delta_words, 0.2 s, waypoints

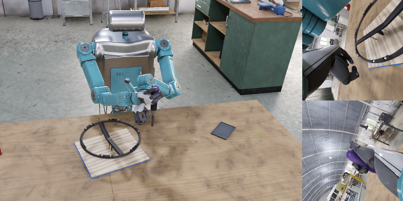R 102 689 1229, 89 -40 21, 21 -5 -98, 0, tips 67 95 78, 21 31 75, 5 28 63. L 13 929 1294, 34 90 -26, 49 6 87, 3, tips 18 -34 107, 18 -61 108, 7 -43 74. Base. Camera 1093, 3 52 85, 100 -5 0

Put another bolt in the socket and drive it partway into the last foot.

R up 1 tipaway 0t497500502i501500491m501505494 L right 12 down 4 away 10 tipaway 5 ccw 8 tipleft 3 open 1t500500500m500500500
